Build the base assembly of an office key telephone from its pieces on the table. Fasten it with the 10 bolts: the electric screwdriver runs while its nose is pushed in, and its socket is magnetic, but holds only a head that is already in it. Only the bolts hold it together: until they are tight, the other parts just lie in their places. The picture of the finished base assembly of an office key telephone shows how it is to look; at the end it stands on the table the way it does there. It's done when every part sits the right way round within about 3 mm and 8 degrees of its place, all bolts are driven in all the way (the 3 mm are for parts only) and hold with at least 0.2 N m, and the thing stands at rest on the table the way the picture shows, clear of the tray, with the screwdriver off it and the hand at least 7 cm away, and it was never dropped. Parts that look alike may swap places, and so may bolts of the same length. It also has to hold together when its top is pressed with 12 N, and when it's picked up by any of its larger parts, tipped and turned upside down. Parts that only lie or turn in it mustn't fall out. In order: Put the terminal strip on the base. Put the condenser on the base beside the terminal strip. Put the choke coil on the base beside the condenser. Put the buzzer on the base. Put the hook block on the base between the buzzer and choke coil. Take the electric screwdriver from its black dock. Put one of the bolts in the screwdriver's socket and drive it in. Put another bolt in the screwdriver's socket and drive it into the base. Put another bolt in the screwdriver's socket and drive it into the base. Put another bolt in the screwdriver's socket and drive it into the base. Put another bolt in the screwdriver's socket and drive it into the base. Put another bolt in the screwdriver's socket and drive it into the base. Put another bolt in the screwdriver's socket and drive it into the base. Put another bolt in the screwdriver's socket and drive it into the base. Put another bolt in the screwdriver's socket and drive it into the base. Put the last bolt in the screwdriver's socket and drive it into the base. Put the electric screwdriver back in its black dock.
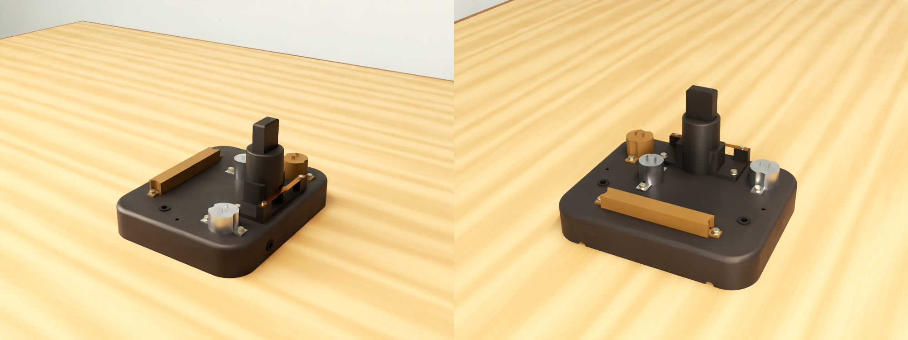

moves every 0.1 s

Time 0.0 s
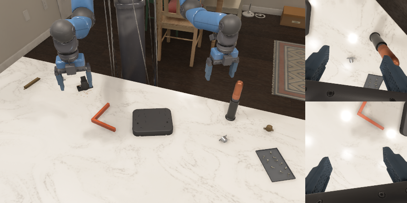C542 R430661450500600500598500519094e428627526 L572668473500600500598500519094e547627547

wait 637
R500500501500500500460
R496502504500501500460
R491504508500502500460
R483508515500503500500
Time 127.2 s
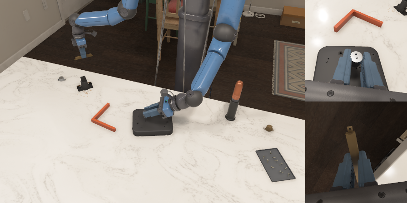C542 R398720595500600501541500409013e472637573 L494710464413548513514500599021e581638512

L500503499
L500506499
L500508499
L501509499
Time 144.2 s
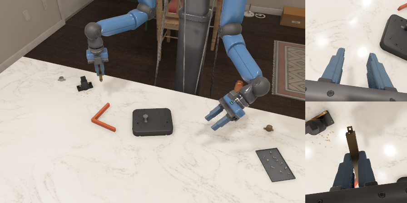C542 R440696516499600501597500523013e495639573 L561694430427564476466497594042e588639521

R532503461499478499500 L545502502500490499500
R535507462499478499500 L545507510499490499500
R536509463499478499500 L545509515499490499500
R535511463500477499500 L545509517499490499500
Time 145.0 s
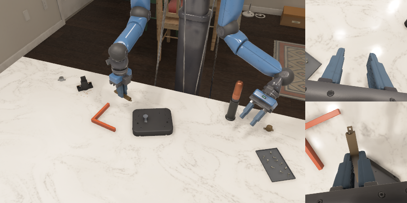C542 R469703483499600500561500579013e488639560 L602701441438564453439499579042e587639524

R536509462500478499500 L546511517499490500500
R536509464500478499500 L546511516498490501500
R535509465499478499500 L546512515498490501500
R535508465499478499500 L544513515498491501500
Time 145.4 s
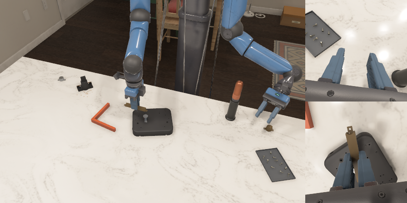C542 R485707467500600500531500595013e489636546 L622706448445561443427500569042e591639520

R534508465500479500500 L536513513498493501500
R534509466500480500500 L526514510499495501500
R529511472499483500500 L516513506500497501500
R521512480499487499500 L507511502
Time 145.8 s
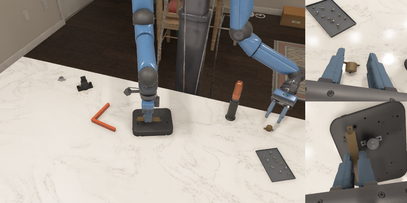C542 R498711454499600501505499600013e493630529 L633711452449559437422499563042e600638517

R512511489499492499500 L501507501
R505508496
R501505499
R499501500500500500500
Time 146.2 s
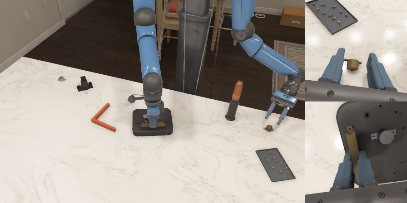C542 R503716450500600499495501600013e495627524 L634713452449559437422499563042e601638517

hold
R500500500
hold
hold
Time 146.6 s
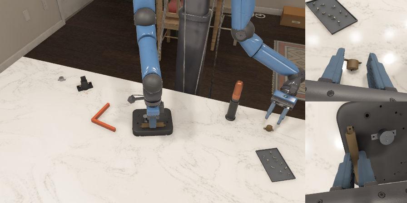C542 R502716450500600500495500600013e495627524 L634713452449559437422499563042e601638517

hold
hold
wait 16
R500500501
R500502502
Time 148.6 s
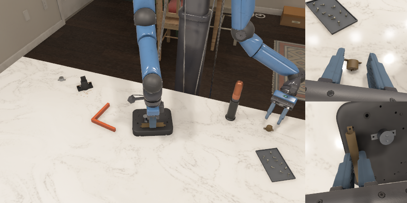C542 R502716450500600500495500600013e495627524 L634713452449559437422499563042e601638517

R499504502
R499506502
R500506501
R501505500
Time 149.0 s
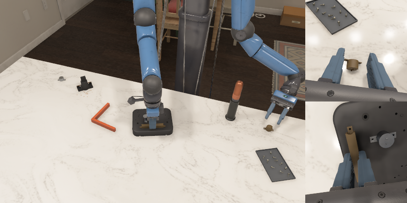C542 R502719451500600500495500600013e495627523 L634713452449559437422499563042e601638517

R501503500
R500502500
hold
R500502500
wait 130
